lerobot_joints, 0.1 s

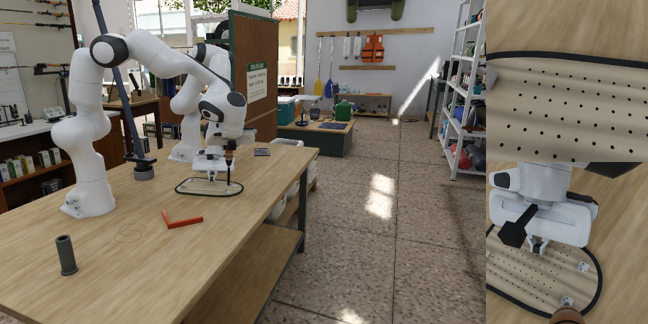R joints 11 15 17 118 37 60 61, 508 -24 221, -37 47 -80, 82 57 -4, 33. L joints 4 28 35 141 145 25 -5, 381 33 39, 22 -68 -69, -95 -31 0, 0. Camera 1133 -1221 605, -40 86 -32, 91 42 -2
{"right_j1.pos": 10.5, "right_j2.pos": 15.4, "right_j3.pos": 17.5, "right_j4.pos": 118.4, "right_j5.pos": 37.3, "right_j6.pos": 60.4, "right_j7.pos": 60.7, "right_grip.pos": 41, "left_j1.pos": 3.6, "left_j2.pos": 28.0, "left_j3.pos": 34.6, "left_j4.pos": 140.7, "left_j5.pos": 145.4, "left_j6.pos": 24.6, "left_j7.pos": -5.5, "left_grip.pos": 0}

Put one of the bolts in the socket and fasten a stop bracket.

{"right_j1.pos": 10.6, "right_j2.pos": 15.7, "right_j3.pos": 17.4, "right_j4.pos": 118.7, "right_j5.pos": 37.3, "right_j6.pos": 59.8, "right_j7.pos": 60.6, "right_grip.pos": 29, "left_j1.pos": 4.6, "left_j2.pos": 29.6, "left_j3.pos": 33.3, "left_j4.pos": 140.0, "left_j5.pos": 146.1, "left_j6.pos": 25.2, "left_j7.pos": -6.9, "left_grip.pos": 0}
